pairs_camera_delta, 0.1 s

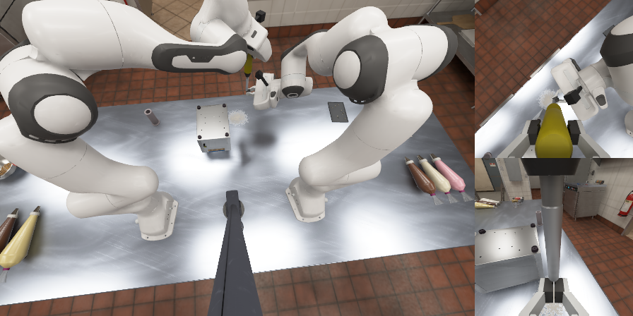R 56 -324 869, -95 -2 30, 15 -91 38, 1. L 46 -406 680, 29 0 96, 78 58 -24, 32. Camera 889, 0 -39 -92

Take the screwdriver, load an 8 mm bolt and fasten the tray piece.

R: position x=+0 y=-1 z=+0 rotation rx=+0.1 ry=-0.2 rz=+0.1 grip=-1 | L: position x=+0 y=+2 z=+3 rotation rx=-0.3 ry=+0.1 rz=+0.0 grip=-32
